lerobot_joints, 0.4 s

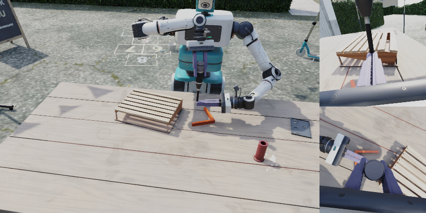R joints 102 18 -78 107 -94 96 -106, 438 2 277, 33 10 -94, 27 -96 0, 36. L joints 28 39 -48 89 -48 55 -92, 435 11 100, 0 -99 -12, -100 0 0, 2. Torso joints 324. Base. Camera 1634 -20 875, -82 -13 -56, -15 99 0
{"right_j1.pos": 102.0, "right_j2.pos": 17.7, "right_j3.pos": -77.9, "right_j4.pos": 107.2, "right_j5.pos": -94.1, "right_j6.pos": 96.0, "right_j7.pos": -106.4, "right_grip.pos": 28, "left_j1.pos": 28.5, "left_j2.pos": 38.6, "left_j3.pos": -47.6, "left_j4.pos": 88.7, "left_j5.pos": -47.6, "left_j6.pos": 55.2, "left_j7.pos": -92.3, "left_grip.pos": 1, "t1.pos": 324.5, "forward.pos": 0.0, "left.pos": 0.0, "turn_left.pos": 0.0}

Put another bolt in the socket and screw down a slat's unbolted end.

{"right_j1.pos": 102.0, "right_j2.pos": 17.7, "right_j3.pos": -78.0, "right_j4.pos": 107.4, "right_j5.pos": -94.3, "right_j6.pos": 96.0, "right_j7.pos": -106.2, "right_grip.pos": 16, "left_j1.pos": 28.4, "left_j2.pos": 38.6, "left_j3.pos": -47.6, "left_j4.pos": 88.6, "left_j5.pos": -47.6, "left_j6.pos": 55.2, "left_j7.pos": -92.4, "left_grip.pos": 13, "t1.pos": 324.6, "forward.pos": -0.1, "left.pos": 0.0, "turn_left.pos": 0.0}
